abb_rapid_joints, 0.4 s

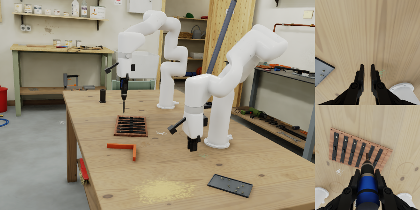R joints 71 3 -36 116 4 60 31, 447 -42 219, 0 4 -100, 4 -100 -4, 31. L joints 25 -31 -63 155 -36 53 -9, 296 500 89, -10 -5 -99, -3 -100 6, 13. Camera 873 1490 560, -37 -89 -27, -93 36 7
T_ROB_R: MoveAbsJ [71.2,2.5,-35.9,116.3,4.0,60.5,31.1], vmax, fine, tool0;
T_ROB_R: g_MoveTo 31.2;
T_ROB_L: MoveAbsJ [24.9,-31.4,-63.0,155.5,-35.9,53.5,-9.3], vmax, fine, tool0;
T_ROB_L: g_MoveTo 13.0;

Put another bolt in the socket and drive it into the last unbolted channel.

T_ROB_R: MoveAbsJ [70.3,5.3,-35.8,119.3,3.4,56.7,32.7], vmax, fine, tool0;
T_ROB_R: g_MoveTo 0.0;
T_ROB_L: MoveAbsJ [8.4,-24.1,-51.5,158.6,-47.8,47.0,31.1], vmax, fine, tool0;
